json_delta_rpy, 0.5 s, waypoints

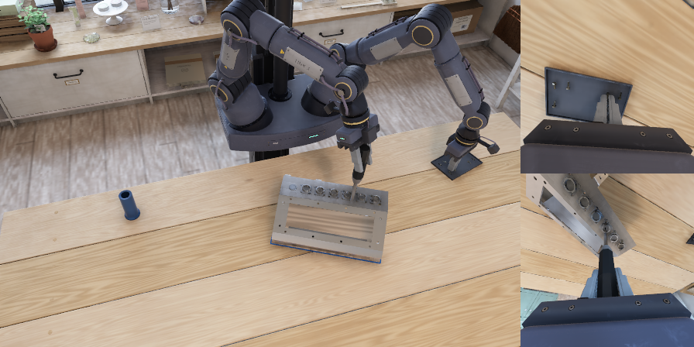R 531 47 267, 33 17 -93, -47 88 0, 28. L 419 469 15, 0 0 -100, 39 -92 0, 2. Base. Camera 1204 -411 1092, -64 17 -75, 27 96 -1

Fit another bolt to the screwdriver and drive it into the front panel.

{"right": {"position": {"x": -2.5, "y": 1.5, "z": 31.9}, "rotation": {"roll": 0.1, "pitch": 0.0, "yaw": 0.0}, "grip": 0.00}, "left": {"position": {"x": -0.6, "y": 0.5, "z": 16.8}, "grip": 0.00}, "base": {"forward": 0.0, "left": 0.1, "turn_left": 0.0}}
